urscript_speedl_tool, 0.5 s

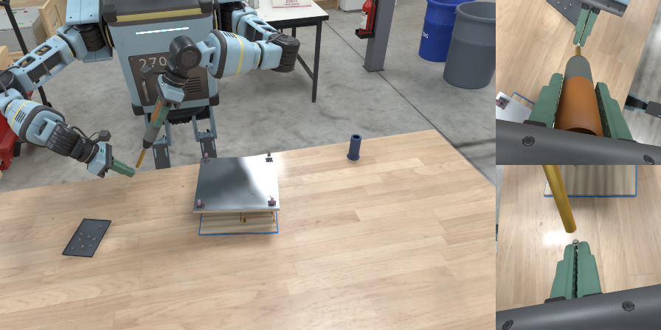R -387 739 916, 67 72 18, 27 -1 -96, 2. L -280 577 949, -49 86 -15, -34 -3 94, 34. Base. Camera 927, -2 62 78, 100 4 0

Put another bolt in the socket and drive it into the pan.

speedl(in_tool([0.002, 0.000, -0.001, 0.00, 0.00, 0.00]), a=5) # right
rq_move(255) # right
speedl(in_tool([0.010, -0.001, 0.018, 0.00, 0.00, 0.00]), a=5) # left
rq_move(253) # left
set_base([0.000, 0.000, 0.000])
